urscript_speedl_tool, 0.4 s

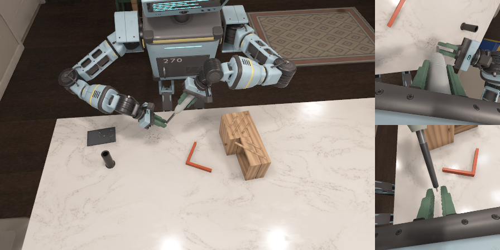R -122 999 754, 73 68 6, 8 0 -100, 15. L -20 863 762, -54 84 -5, -83 -55 -8, 32. Base. Camera 1166, -1 80 60, 100 1 0

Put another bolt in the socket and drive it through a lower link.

speedl(in_tool([-0.017, 0.000, 0.003, 0.00, 0.00, 0.00]), a=5) # right
rq_move(218) # right
speedl(in_tool([0.002, -0.004, -0.014, 0.00, 0.00, 0.00]), a=5) # left
rq_move(252) # left
set_base([0.000, 0.000, 0.000])
